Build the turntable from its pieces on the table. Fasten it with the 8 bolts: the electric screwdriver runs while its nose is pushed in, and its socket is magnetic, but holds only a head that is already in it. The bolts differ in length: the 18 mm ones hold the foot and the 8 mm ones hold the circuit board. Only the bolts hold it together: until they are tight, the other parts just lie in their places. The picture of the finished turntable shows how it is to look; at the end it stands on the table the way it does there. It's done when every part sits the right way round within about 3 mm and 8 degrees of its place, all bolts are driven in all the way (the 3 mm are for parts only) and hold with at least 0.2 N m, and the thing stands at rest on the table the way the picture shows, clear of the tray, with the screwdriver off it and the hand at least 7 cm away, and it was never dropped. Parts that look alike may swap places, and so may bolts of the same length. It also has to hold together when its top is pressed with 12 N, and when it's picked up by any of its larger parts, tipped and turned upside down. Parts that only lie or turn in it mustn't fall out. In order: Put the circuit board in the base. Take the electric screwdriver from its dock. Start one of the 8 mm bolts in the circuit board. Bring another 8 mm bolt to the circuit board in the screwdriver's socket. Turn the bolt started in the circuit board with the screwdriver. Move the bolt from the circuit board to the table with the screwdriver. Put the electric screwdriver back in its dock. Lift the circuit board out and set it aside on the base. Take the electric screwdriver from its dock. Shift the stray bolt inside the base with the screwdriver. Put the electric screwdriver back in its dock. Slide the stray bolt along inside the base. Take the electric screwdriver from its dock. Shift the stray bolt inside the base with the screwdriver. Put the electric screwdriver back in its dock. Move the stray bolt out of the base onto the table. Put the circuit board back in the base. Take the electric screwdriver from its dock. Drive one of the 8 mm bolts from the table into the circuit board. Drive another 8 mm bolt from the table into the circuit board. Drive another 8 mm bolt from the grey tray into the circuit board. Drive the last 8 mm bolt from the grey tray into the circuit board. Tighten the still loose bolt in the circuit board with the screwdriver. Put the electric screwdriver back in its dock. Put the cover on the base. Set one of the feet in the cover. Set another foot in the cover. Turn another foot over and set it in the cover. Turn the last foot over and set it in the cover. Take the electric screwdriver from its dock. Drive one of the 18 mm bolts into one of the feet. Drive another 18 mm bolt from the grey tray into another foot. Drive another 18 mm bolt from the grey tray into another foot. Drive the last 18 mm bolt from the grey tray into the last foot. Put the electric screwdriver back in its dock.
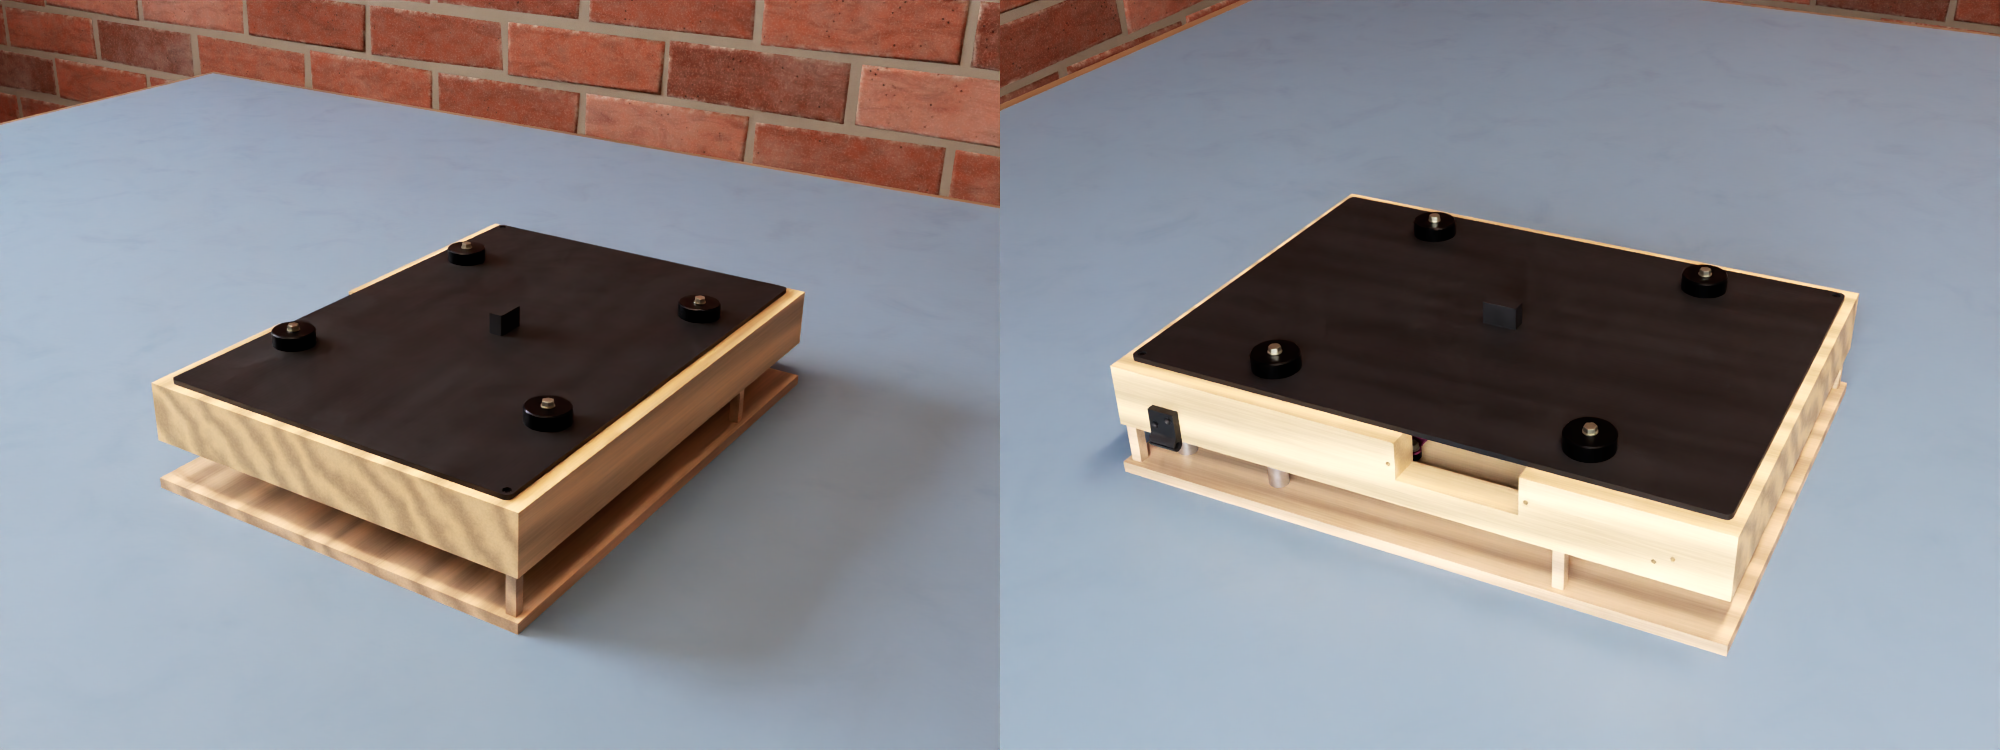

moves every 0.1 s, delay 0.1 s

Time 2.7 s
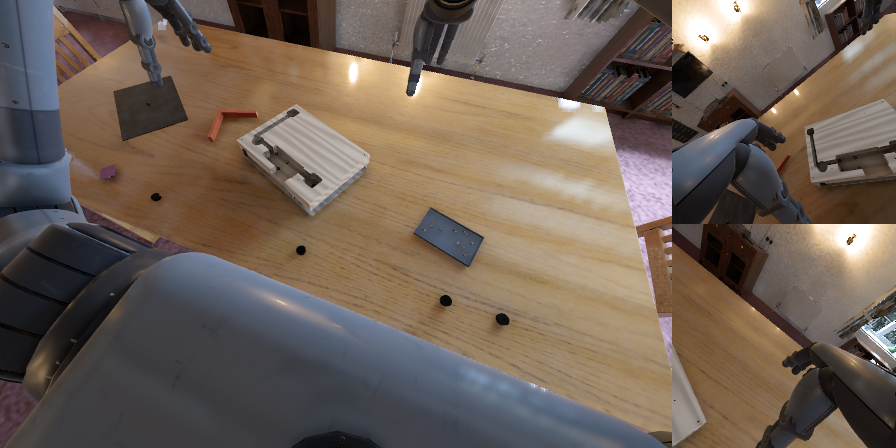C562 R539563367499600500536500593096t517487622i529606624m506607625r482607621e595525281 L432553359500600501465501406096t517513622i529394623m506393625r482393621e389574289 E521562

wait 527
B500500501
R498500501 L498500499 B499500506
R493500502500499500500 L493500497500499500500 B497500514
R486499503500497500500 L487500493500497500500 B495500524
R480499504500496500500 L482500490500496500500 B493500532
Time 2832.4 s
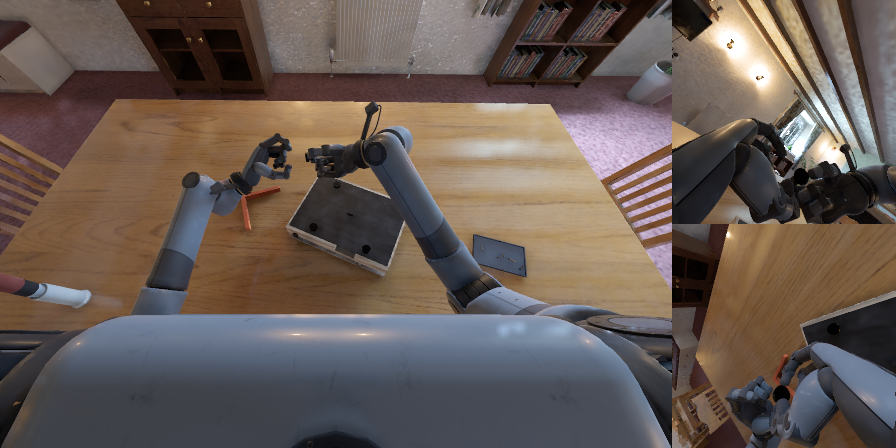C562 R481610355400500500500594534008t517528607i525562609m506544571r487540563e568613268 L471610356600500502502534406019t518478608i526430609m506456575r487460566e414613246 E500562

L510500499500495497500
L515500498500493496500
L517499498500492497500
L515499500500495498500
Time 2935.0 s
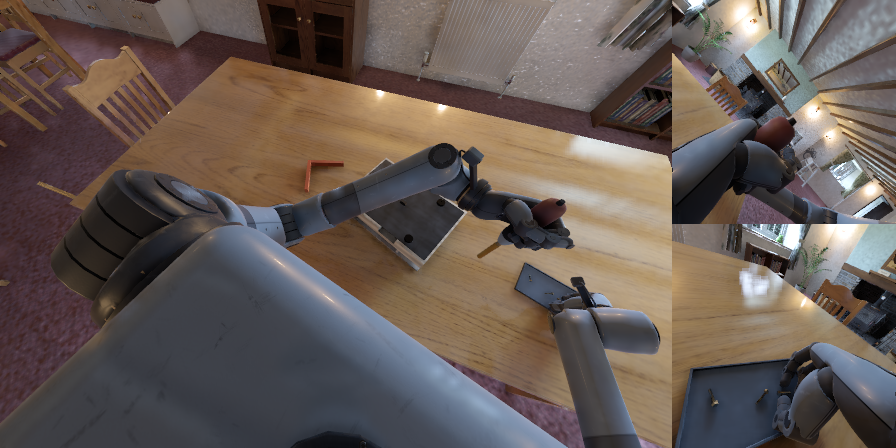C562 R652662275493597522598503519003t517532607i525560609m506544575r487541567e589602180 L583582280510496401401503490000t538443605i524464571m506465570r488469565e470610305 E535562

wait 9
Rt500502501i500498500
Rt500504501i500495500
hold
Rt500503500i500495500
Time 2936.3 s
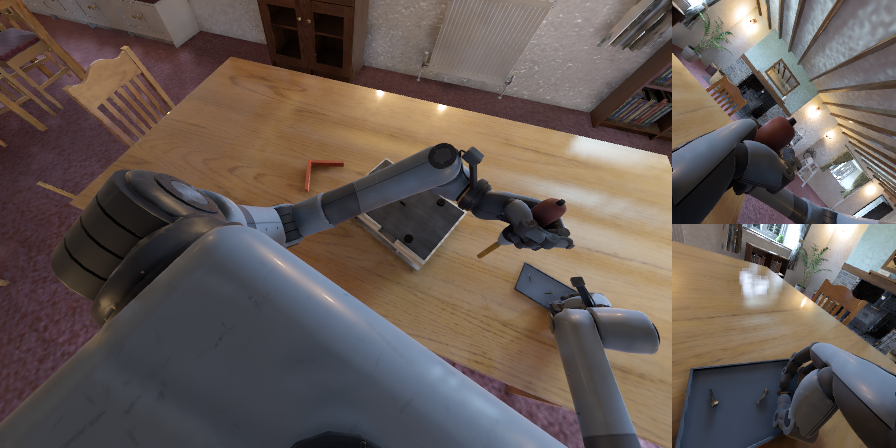C562 R652662275493597522598503519000t518535607i525557609m506544575r487541567e589602180 L583582280510496401401503490000t538443605i524464571m506465570r488469565e470610305 E535562

Rt500503500i500495500
R500501499i500495500
R500499499t500503501
R500496499t500503501 Lr499490489
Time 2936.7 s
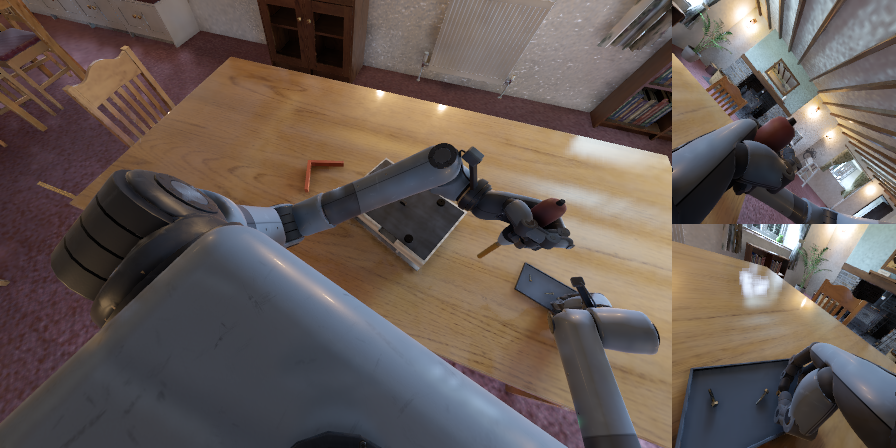C562 R652662275493597522598503519000t518538607i524551609m506544575r487541567e589602179 L583582280510496401401502490000t538443605i524464571m506465570r488469565e469610305 E535562

R500494500t500500499i500498498r500500499
R500495500t500501498i500497497m500500497r500500497
hold
Rt500503499i499496498m500500497r500500497
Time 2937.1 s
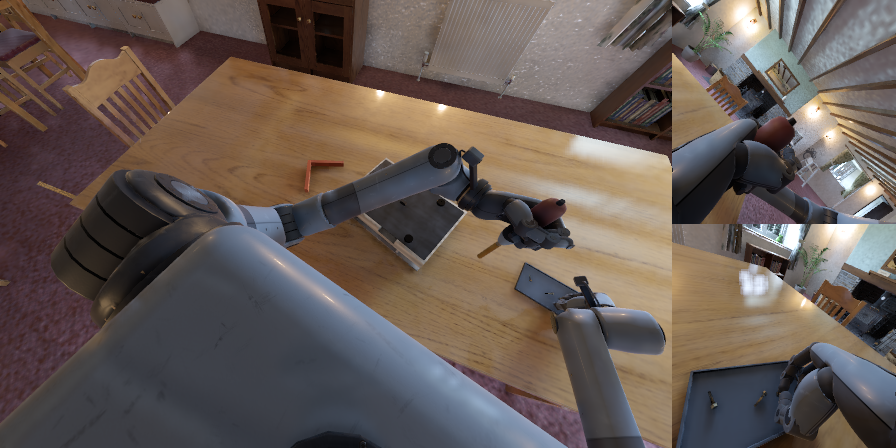C562 R652660275492597522598503519000t517539607i524551608m506544572r487541565e589602179 L583582280510496401401502490000t538443605i524464571m506465570r488468566e469610305 E535562

Rm500500497r500500497
Rm500500497r500500497
Rm500500497r500500497
Rm500500497r500501498
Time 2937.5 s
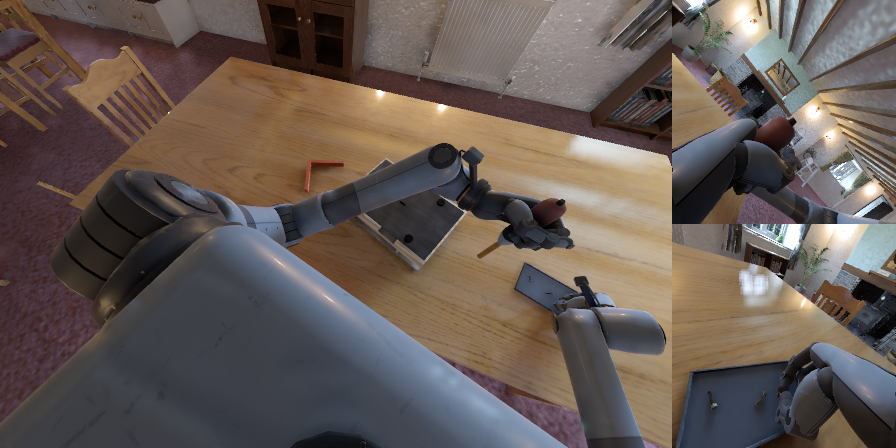C562 R652660275492597522598503519000t517539607i524550609m506544569r487541561e589602179 L583582280510496401401502490000t538443605i524464571m506465570r488468566e469610305 E535562

Lm500492487
hold
R500500500
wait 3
Rt502503499
Lr499490488
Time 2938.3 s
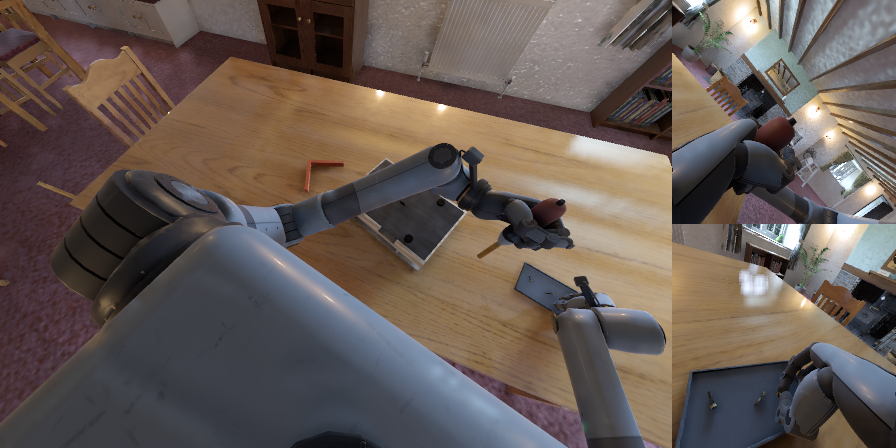C562 R652660275492597522598503519000t517539607i524550609m506544567r487542560e589602179 L583582280510496401401502490000t538443605i524464571m506465571r488468566e469610305 E535562

hold
hold
hold
hold
hold
Li501490485
hold
hold
hold
hold
hold
hold
hold
hold
Li501490486
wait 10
Lr499491488
hold
hold
hold
hold
hold
hold
hold
hold
hold
R500499500
R500496500
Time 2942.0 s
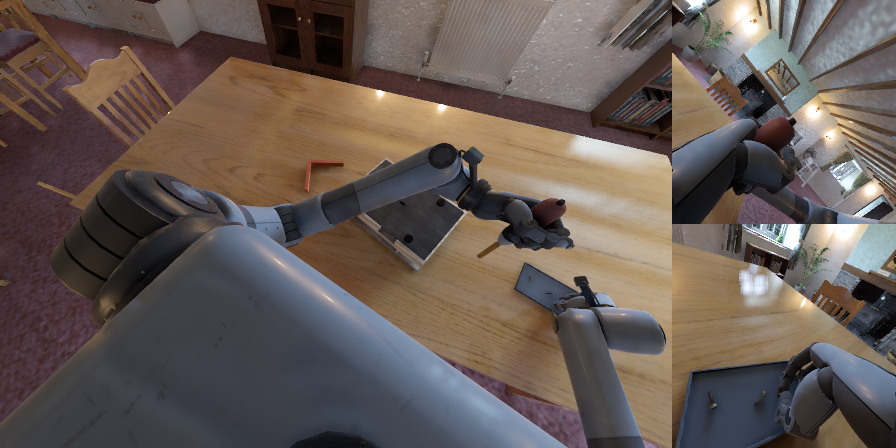C562 R652660275492597522598503519000t517539607i524550609m506544567r487542560e589602179 L583582280510496401401502490000t538443605i524464571m506465570r488469565e469610305 E535562

R499491500
R495486500502499502500e503494493
R491481502505498504500
R483482504510496509500
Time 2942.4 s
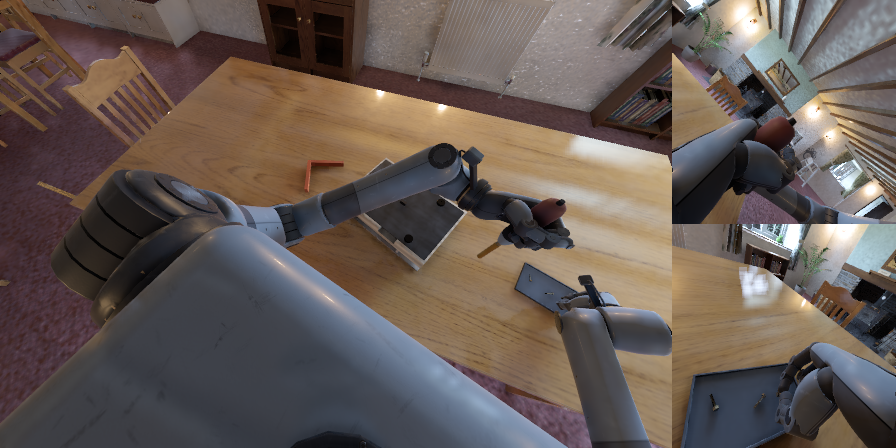C562 R650656275490596525598505520000t517539607i524550609m506544567r487542560e590600176 L583582280510496401401502490000t538443605i524464571m506465570r488469565e469610305 E535562

R475485506515494515500
R470488507518493519500
R466491507519491521500
R464493508519491522500 Lr499490488
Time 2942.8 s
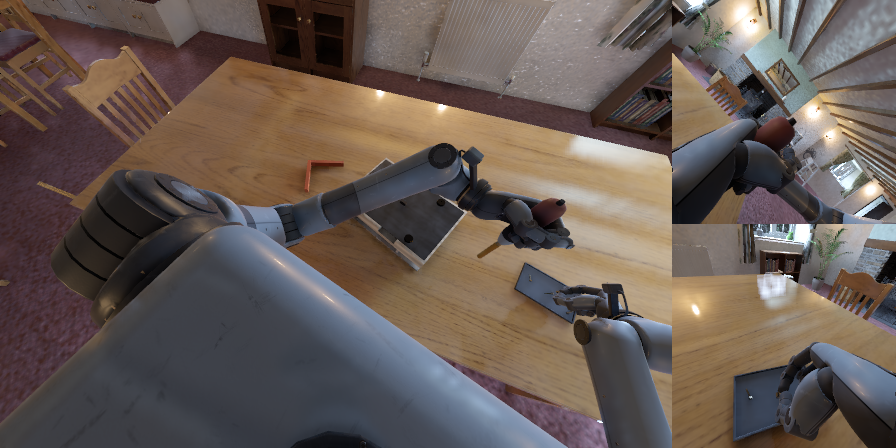C562 R638649279466583544592521532000t517539607i524550609m506544567r487542560e588597169 L583582280510496401401502490000t538443605i524464571m506465570r488469565e469610305 E535562

R464494508519491523500
R464494508518491524500
R462496508518491525500
R461496509517492525500 L501496500
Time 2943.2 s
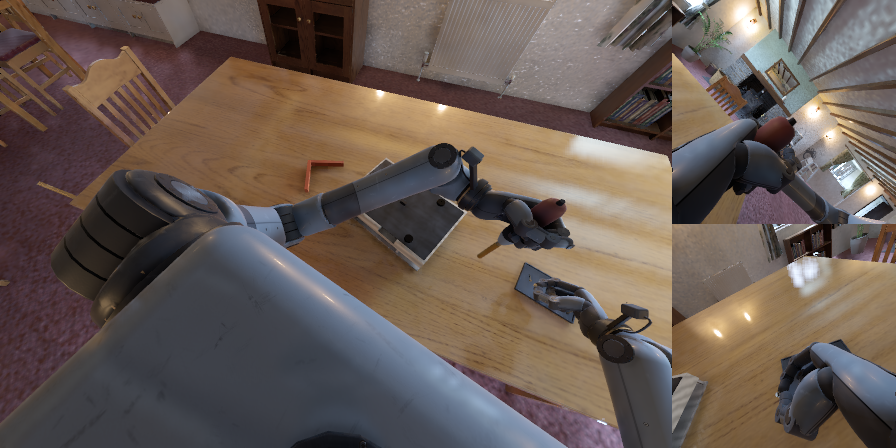C562 R621645283435551556576539552000t517539607i524550609m506544567r487542560e587595166 L583582280510496401401502490000t538443605i524464571m506465570r488469565e469610305 E535562

R461495511516491526500 L503492499
R461494512515491526500 L506483496502500500500
R460494512514491526500 L510474494502500501500
R462495511512491525500 L511470493
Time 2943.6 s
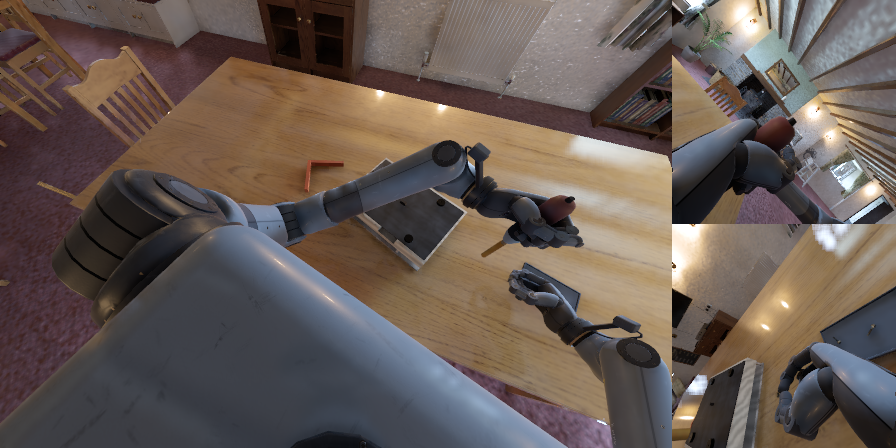C562 R602641288416508554550549571000t517539607i524550609m506544567r487542560e581604172 L586577279510497401401502490000t538443605i524464571m506465570r488469565e473608308 E535562

R465496511511492523500 L510471492501500501500
R473497508508494518500 L507477493
R482497505505496512500 L504485496
R490498502502498506500 L502492498
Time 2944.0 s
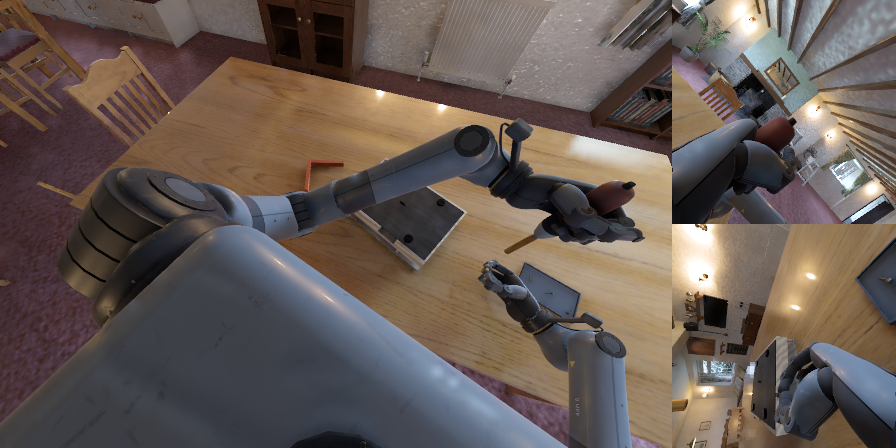C562 R589638291414475544527550582000t517539607i524550609m506544567r487542560e575610179 L589566277509498400400501490000t538443605i524464571m506465570r488469565e478605311 E535562

hold
R500500500500499500500 L500499500
Lr499490489
hold
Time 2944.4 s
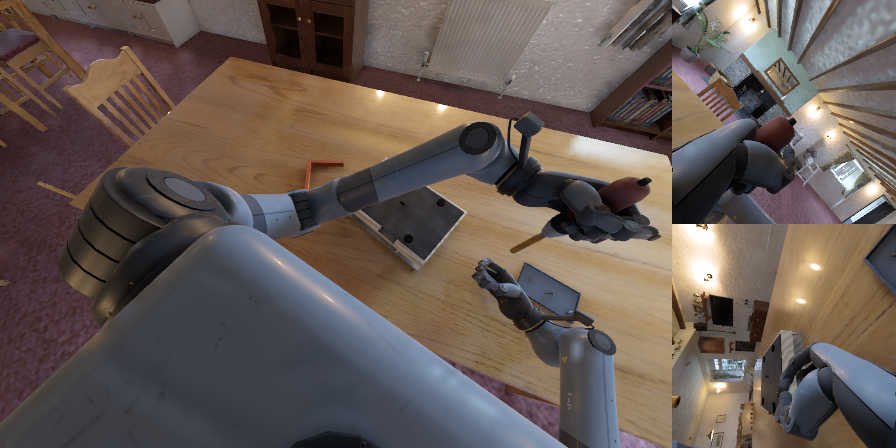C562 R588637292414471542524550583000t517539607i524550609m506544567r487542560e575610180 L590565276510498400400501490000t538443605i524464571m506465570r488469565e479605311 E535562

hold
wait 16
Ri500497499
hold
hold
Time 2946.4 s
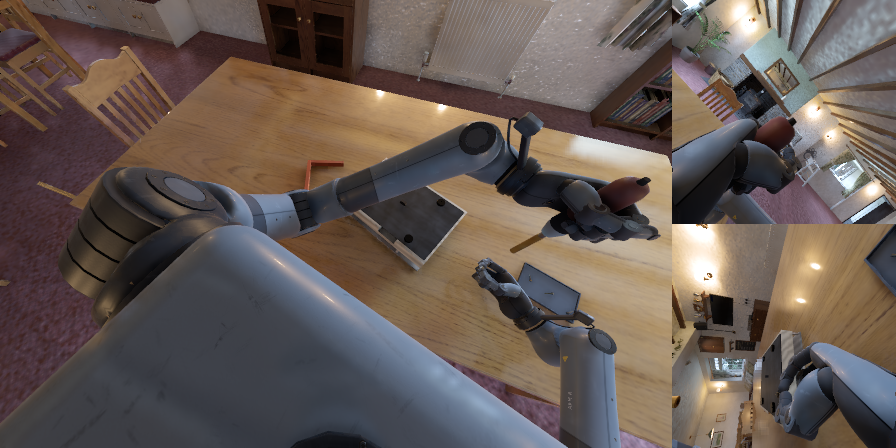C562 R588637292414471542524550583000t517539607i524550609m506544567r487542560e576610180 L590565277510498401400501490000t538443605i524464571m506465570r488469565e478605311 E535562

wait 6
R500500500500501500500
R500498500500502500500 L500503499
R499496499499504500500 L499508499i501490487
R499493498498507500500 L499515499
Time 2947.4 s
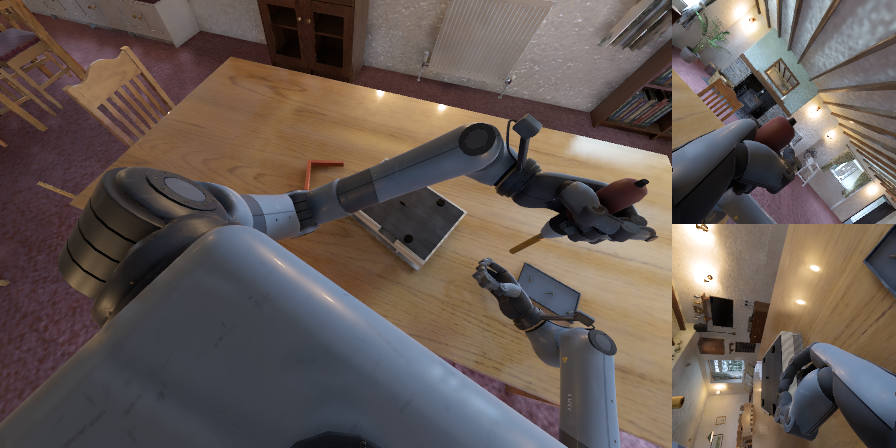C562 R588636292415472545527551582000t517539607i524550609m506544567r487542560e574610178 L590567276510498401400501490000t538443605i524464571m506465570r488469565e478605310 E535562

R499489498497510500500 L499520499e492502501
R499487498497512501500 L499523499
R499487498498512501500 L499523500
R500490499499509501500 L500519500e495501500
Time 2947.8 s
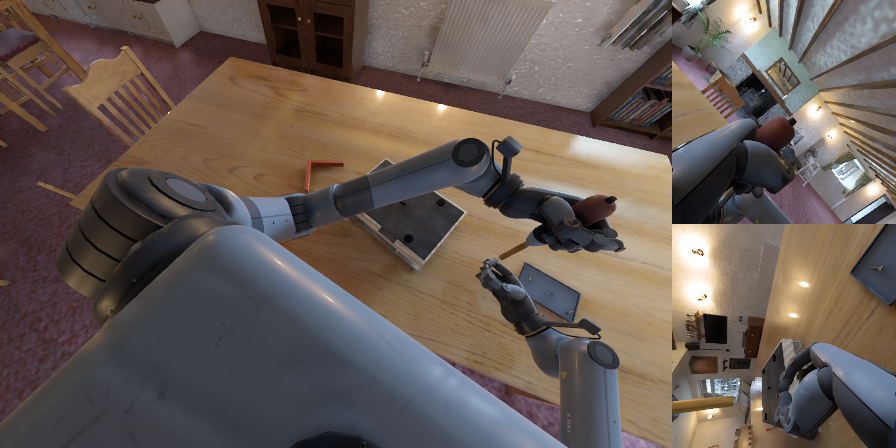C562 R588631292424473560539554574000t517539607i524550609m506544567r487542560e569607169 L590577276510498401400501490000t538443605i524464571m506465571r488468565e475607309 E535562

R500493500499505500500 L500512500
Li501490486
R500499500500501500500 L500501500
hold
